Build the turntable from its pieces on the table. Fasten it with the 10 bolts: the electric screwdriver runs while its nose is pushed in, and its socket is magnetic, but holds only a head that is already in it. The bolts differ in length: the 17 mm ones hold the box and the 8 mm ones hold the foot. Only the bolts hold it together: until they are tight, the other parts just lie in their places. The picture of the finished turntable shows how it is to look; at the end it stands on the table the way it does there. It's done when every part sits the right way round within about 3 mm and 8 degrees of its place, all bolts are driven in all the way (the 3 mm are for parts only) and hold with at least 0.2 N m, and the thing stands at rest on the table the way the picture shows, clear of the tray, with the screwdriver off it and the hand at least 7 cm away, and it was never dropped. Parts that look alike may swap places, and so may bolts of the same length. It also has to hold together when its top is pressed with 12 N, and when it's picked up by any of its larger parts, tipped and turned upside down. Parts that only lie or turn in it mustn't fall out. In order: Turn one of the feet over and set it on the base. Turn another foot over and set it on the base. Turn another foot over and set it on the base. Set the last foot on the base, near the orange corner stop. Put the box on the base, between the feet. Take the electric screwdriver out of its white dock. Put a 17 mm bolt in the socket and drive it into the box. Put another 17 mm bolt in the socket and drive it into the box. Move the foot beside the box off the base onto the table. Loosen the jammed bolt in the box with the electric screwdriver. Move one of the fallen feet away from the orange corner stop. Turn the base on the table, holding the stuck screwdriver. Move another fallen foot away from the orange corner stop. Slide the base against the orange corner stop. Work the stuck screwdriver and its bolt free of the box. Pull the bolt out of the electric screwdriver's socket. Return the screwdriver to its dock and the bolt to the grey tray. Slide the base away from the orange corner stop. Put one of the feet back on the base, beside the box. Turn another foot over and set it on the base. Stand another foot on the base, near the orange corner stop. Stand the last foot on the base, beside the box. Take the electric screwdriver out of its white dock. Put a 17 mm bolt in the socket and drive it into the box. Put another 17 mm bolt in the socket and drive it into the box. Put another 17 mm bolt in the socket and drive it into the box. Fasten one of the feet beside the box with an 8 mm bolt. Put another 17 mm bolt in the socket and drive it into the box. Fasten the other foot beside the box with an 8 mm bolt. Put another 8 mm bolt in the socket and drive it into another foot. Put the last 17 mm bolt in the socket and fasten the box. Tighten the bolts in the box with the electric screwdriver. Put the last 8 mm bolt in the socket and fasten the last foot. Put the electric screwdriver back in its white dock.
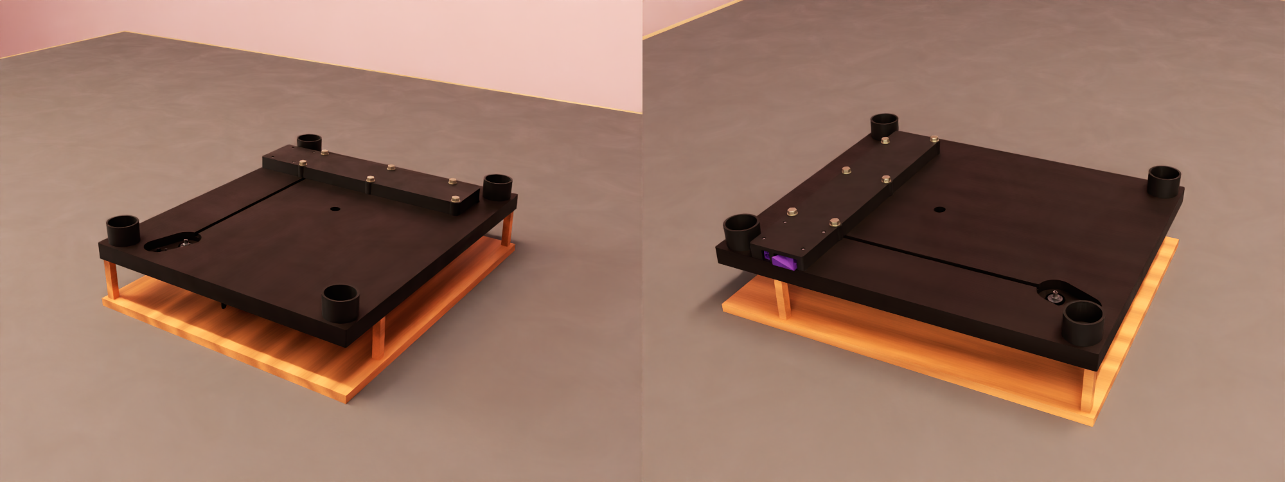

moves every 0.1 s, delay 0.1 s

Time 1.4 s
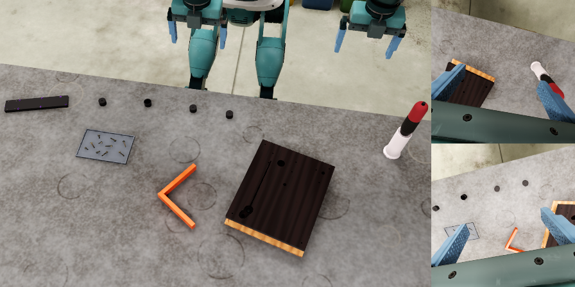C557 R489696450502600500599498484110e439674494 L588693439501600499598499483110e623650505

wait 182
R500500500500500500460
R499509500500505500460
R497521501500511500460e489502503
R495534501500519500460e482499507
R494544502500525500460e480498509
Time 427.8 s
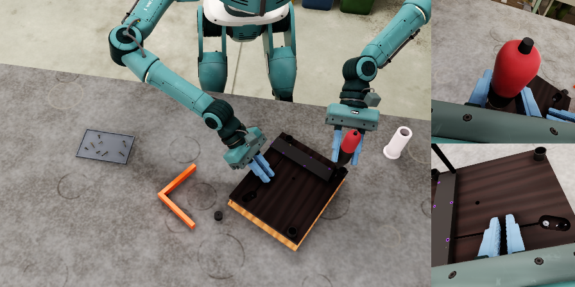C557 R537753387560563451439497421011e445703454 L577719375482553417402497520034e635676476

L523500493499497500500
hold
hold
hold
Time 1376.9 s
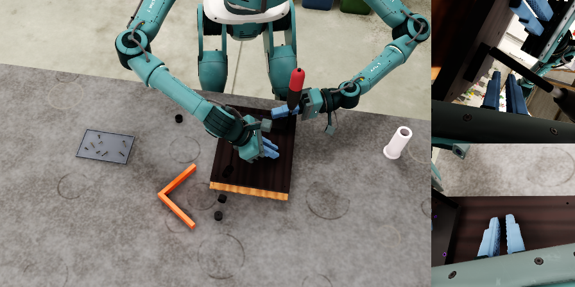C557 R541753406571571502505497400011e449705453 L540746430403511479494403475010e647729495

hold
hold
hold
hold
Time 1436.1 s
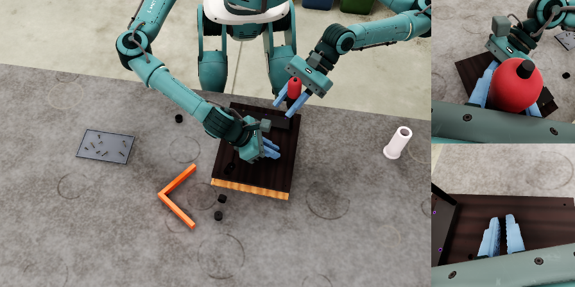C557 R542753406573568501505496400011e449707453 L542720414440562449436502577034e641700477

hold
R496530503
hold
L495504496
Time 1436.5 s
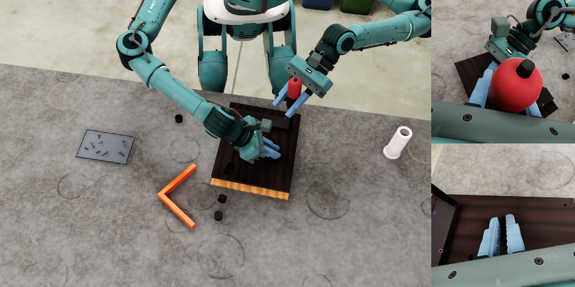C557 R542753406573569501505497400011e449707453 L542720414440561448436502577034e641700477

L495503496
hold
L496503496
hold
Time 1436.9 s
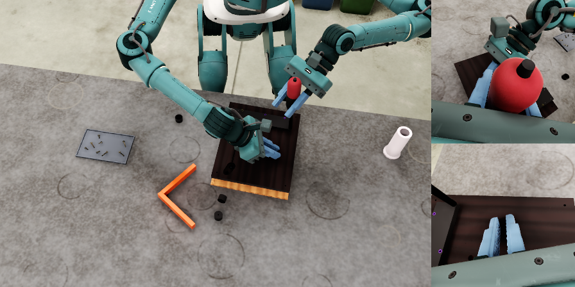C557 R543753406573569501505497400011e449707453 L542720414440561449436502577034e641701477

hold
hold
hold
hold
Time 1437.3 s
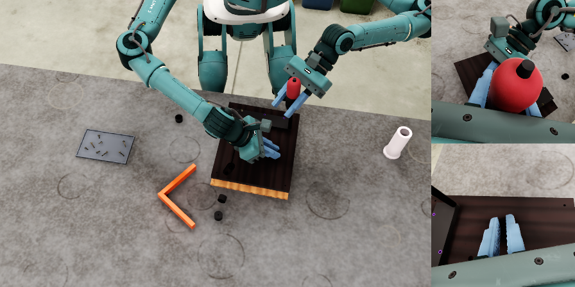C557 R542753406573569501505497400011e449707453 L542720414439560448436501577034e641701477

hold
hold
hold
L496503496
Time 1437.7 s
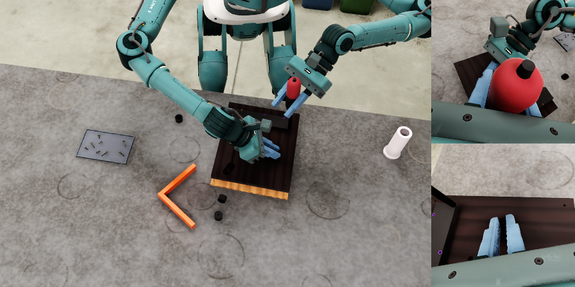C557 R542753406573569501505496400011e449707453 L542720414439560449436501577034e641700477

hold
hold
hold
L495504495
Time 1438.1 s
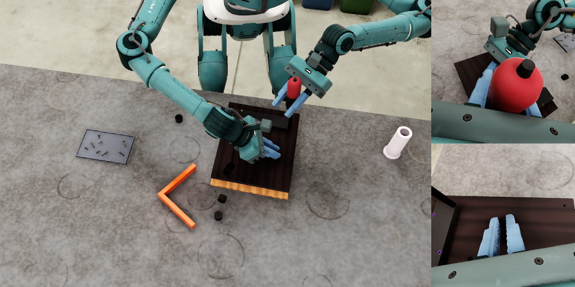C557 R542753406573569501505497400011e449707453 L542720414439561449436501577034e640700477

L496503496501501496500
L495503494
L494503494502500496500
L492504493502500496500
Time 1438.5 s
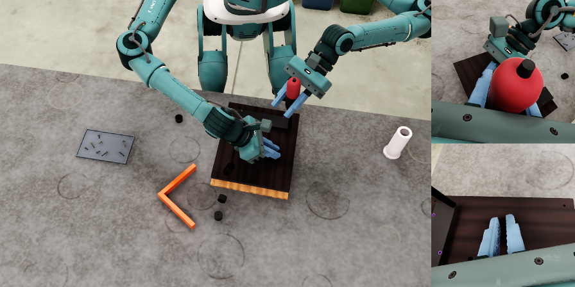C557 R542753406573569501505496400011e449707453 L541720414439561450437501577034e640700477

hold
hold
hold
hold
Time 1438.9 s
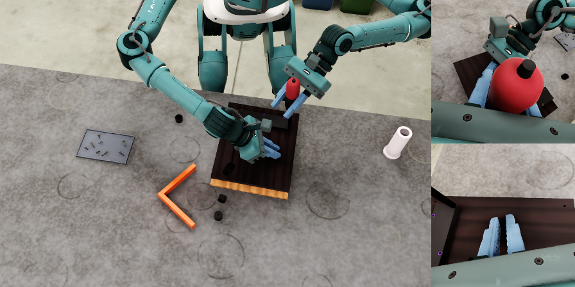C557 R543753406573569501505496400011e449707453 L541721413440562449436501577034e640700476

hold
hold
hold
hold
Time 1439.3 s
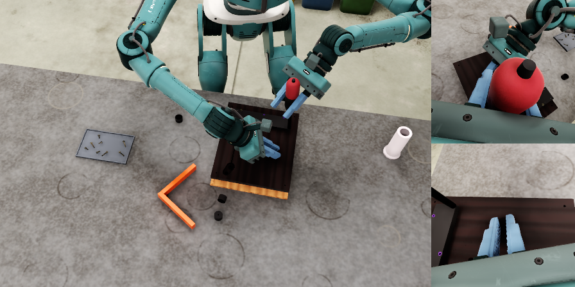C557 R543753406573569501505497400011e449707453 L541721413440562450436501577034e639700476

hold
hold
hold
hold
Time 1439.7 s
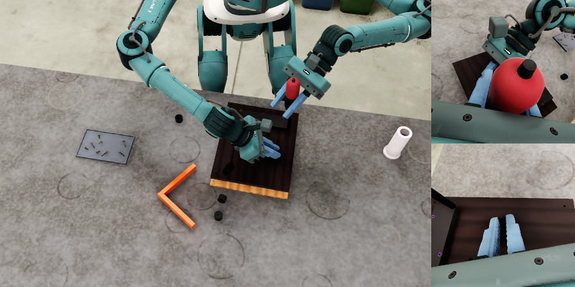C557 R542753406573569501505497400011e449707453 L540721414438560450437500578034e640701477

hold
hold
hold
hold
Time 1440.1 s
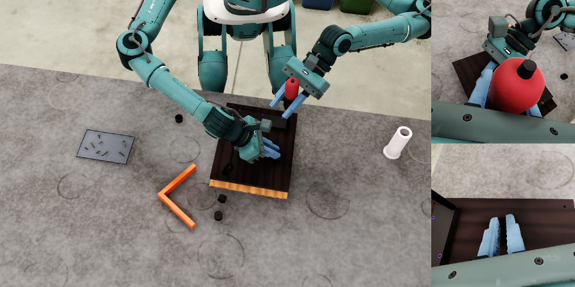C557 R542753406573569501505497400011e449707453 L540721414440562450436500577034e639700476

hold
hold
hold
hold
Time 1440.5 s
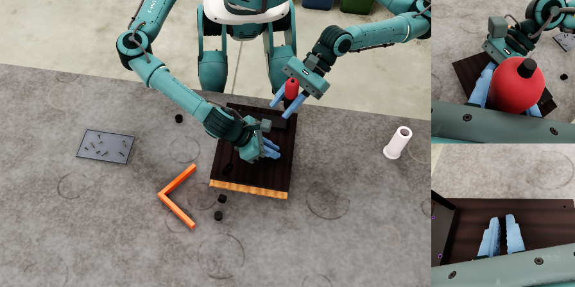C557 R542753406573569501505497400011e449707453 L540721414439561450436500577034e639701476

hold
hold
L497502494
hold
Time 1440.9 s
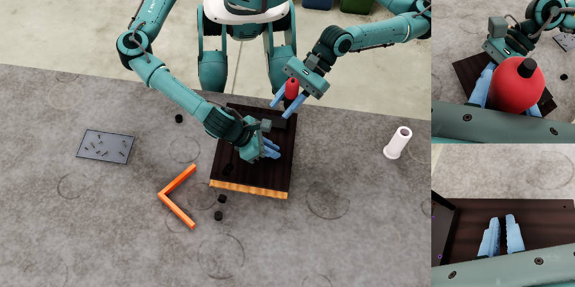C557 R542753406573569501505496400011e449707453 L540721413440562450436500577034e639700476

hold
hold
hold
hold
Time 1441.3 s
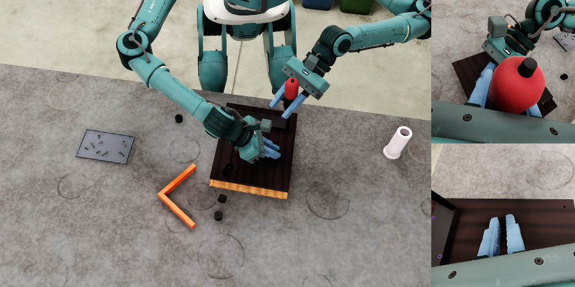C557 R542753406573569501505497400011e449707453 L540721414439562450436500577034e639700476

L497502493
L497502494
hold
hold
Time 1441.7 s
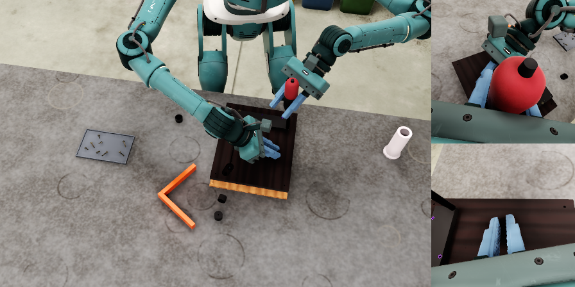C557 R542753406573569501505496400011e449707453 L540721414440563451436500577034e639700476

L497501494
hold
hold
hold
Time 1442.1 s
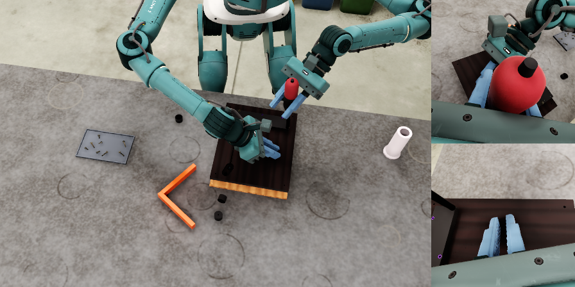C557 R542753406573569501505496400011e449707453 L540721414440563451436500577034e639700476

hold
hold
hold
hold
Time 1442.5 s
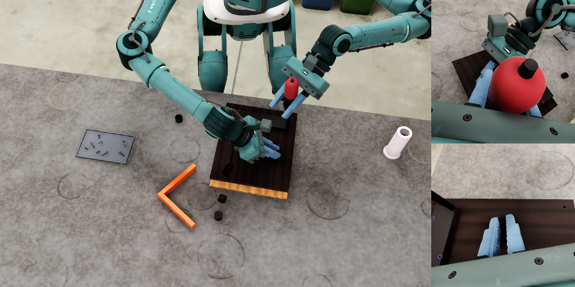C557 R542753406573569501505496400011e449707453 L540721414441564451436501577034e639700475

hold
hold
hold
hold
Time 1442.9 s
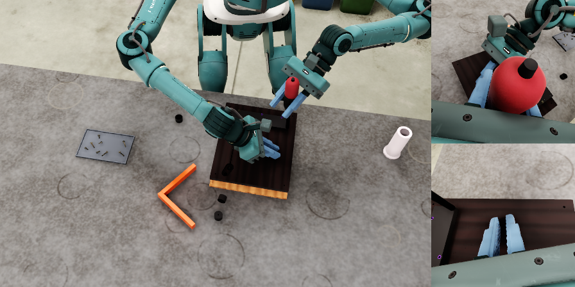C557 R542753406573569501505497400011e449707453 L540721414439561450436500577034e639701476

hold
hold
hold
hold
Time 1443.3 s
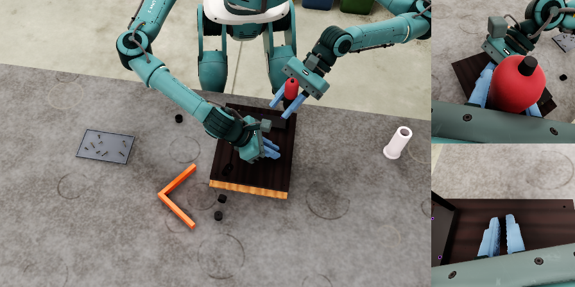C557 R542753406573569501505496400011e449707453 L540721414439561450436500577034e640701476

hold
hold
L497502493
L497501493
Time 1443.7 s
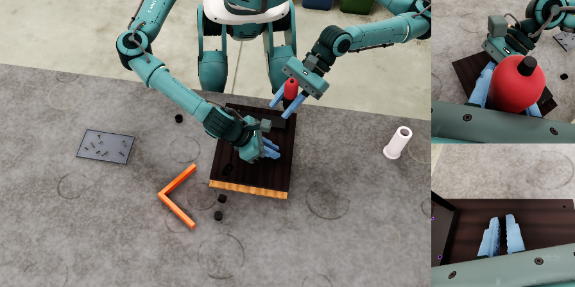C557 R542753406573569501505497400011e449707453 L540721414439562450436500577034e639700476

hold
hold
hold
hold
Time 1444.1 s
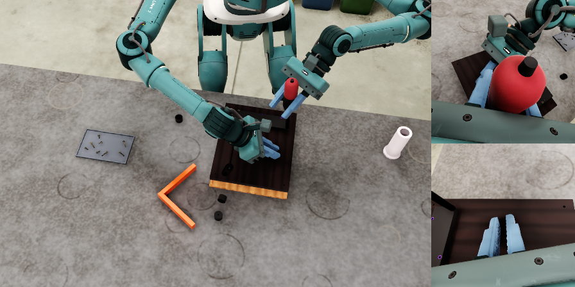C557 R542753406573569501505496400011e449707453 L540721414439562450436500577034e639701476

R497529504 L499501494
R497528504 L500501495501500496500
R497527504 L502500496500500498500
L503499496
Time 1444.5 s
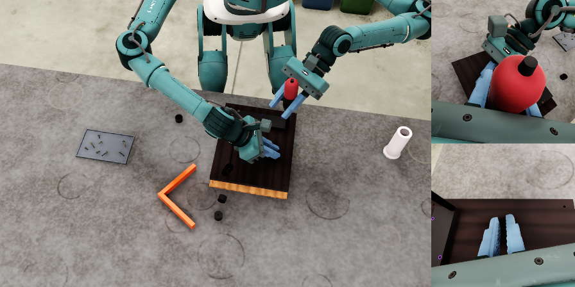C557 R542753406573569501505497400011e449707453 L540721414439561450436500577034e640701477

L503499496500500499500
hold
hold
hold
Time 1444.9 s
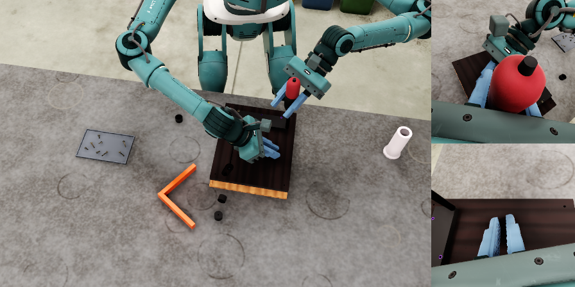C557 R542753406573569501505497400011e449707453 L541721414438561450436499577034e641701477

hold
hold
hold
hold
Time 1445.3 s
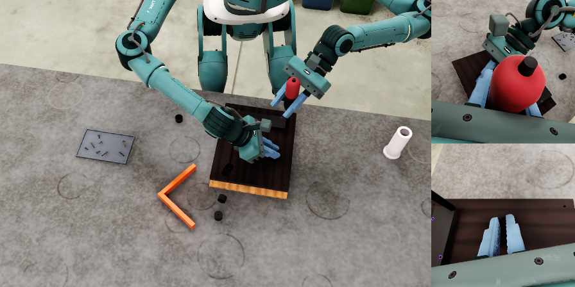C557 R542753406573569501505497400011e449707453 L541721414439561450436499577033e640701477

hold
L500499496
hold
L500500496
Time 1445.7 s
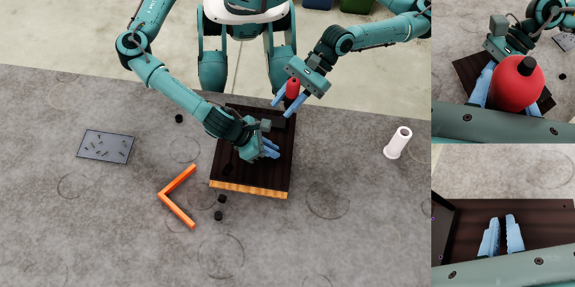C557 R542753406573569501505497400011e449707453 L541721414439562451436498577034e640701477

hold
hold
hold
hold
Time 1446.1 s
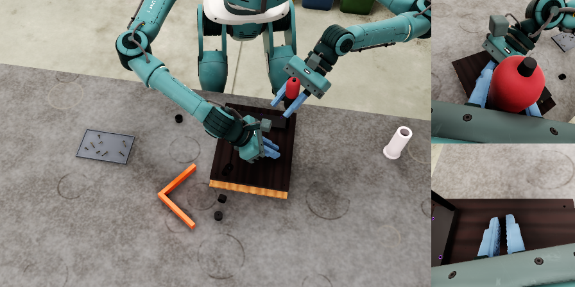C557 R542753406573569501505497400011e449707453 L541721414439561450436499577034e641701477

hold
hold
hold
hold
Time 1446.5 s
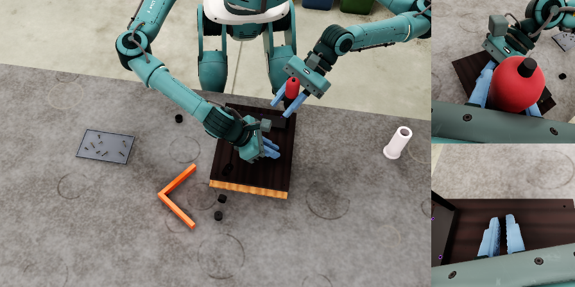C557 R542753406573569501505497400011e449707453 L541721414439562451436498577034e640700477

L501500495498500499500
hold
hold
hold
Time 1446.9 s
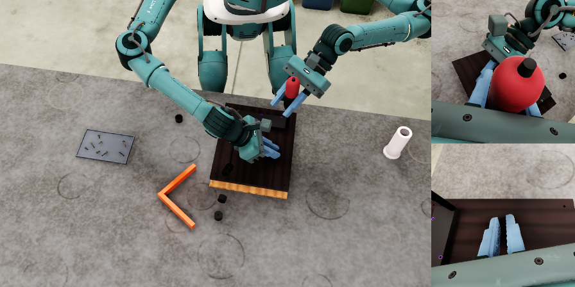C557 R542753406573569501505497400011e449707453 L541721415439562450436499577034e640700477

hold
L501501494
L501500494
L501500494
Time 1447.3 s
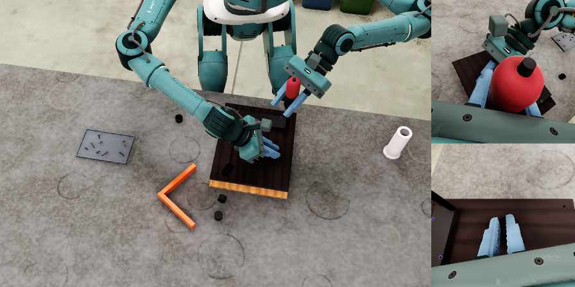C557 R542753406573569501505497400011e449707453 L541721414439562450436499577034e641701477

R498526504 L501500495
R498525504 L502500497498500500500
R498525505 L502500499497500501500
L502499501497500501500
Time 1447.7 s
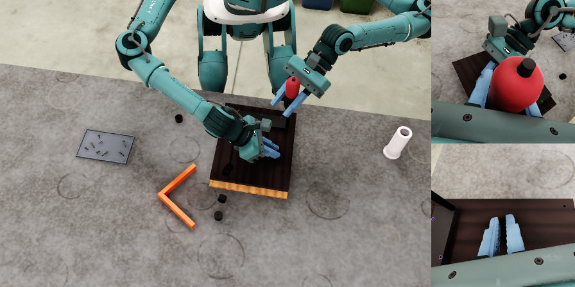C557 R542753406572569501505497400011e449707453 L541720415438561450436500577034e641701478

R498525504
L501500498498500501500
L500500498
hold
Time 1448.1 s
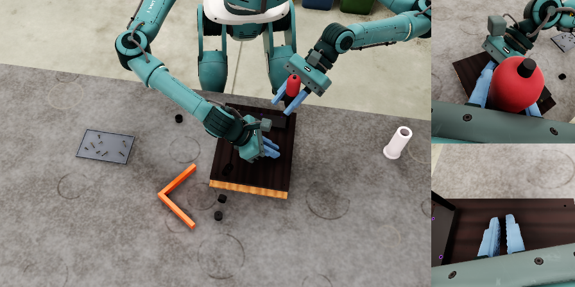C557 R542753406572569501505497400011e449707453 L541720416438559448436501577034e642701478

hold
hold
hold
hold
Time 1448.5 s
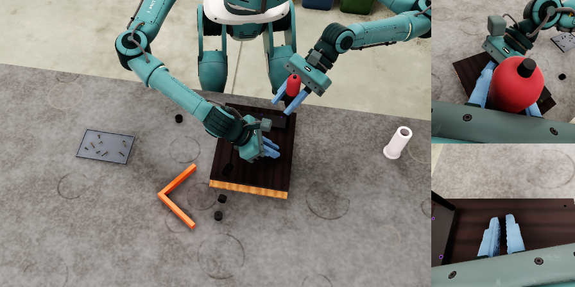C557 R542753406572569501505497400011e449707453 L541720416438559448436501577034e642701478

hold
hold
hold
hold
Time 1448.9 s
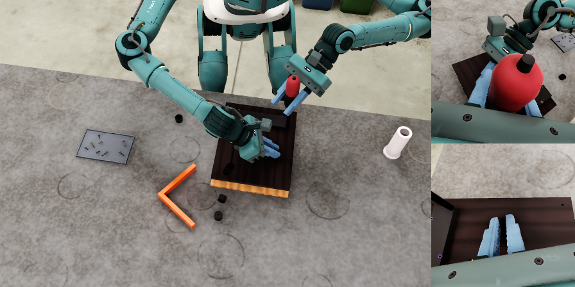C557 R542753406572569501505497400011e449707453 L541720416438558448436501577034e642702479

hold
hold
hold
hold
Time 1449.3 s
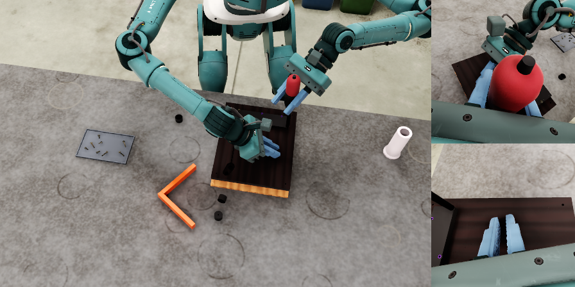C557 R542753406572569501505497400011e449707453 L541720416438559448437501577034e642701478

hold
hold
hold
hold
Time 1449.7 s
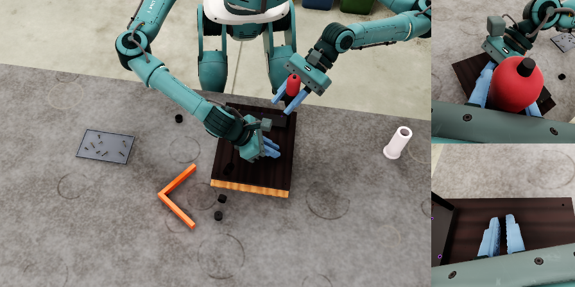C557 R542753406572569501505497400011e449707453 L541720416438559448436501577034e642701478

hold
hold
L500501497499500500500
L499501498
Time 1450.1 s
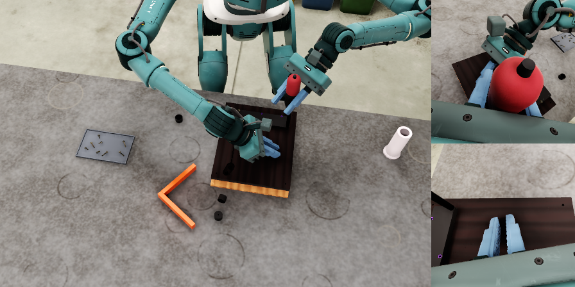C557 R542753406572569501505497400011e449707453 L541720416438559448436501577034e642701478

L498501499498501499500
L497501500498501499500
L497501500
L497501499499500499500
